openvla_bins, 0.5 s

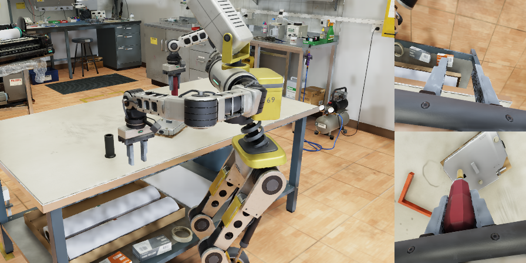R -113 -221 1960, 0 92 38, -71 27 -65, 32. L -198 93 1308, -2 93 37, -75 23 -62, 38. Base. Camera 730, 1 -93 -37

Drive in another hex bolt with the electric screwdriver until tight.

128 132 130 128 128 128 51 128 128 128 128 128 128 88 128 128 128
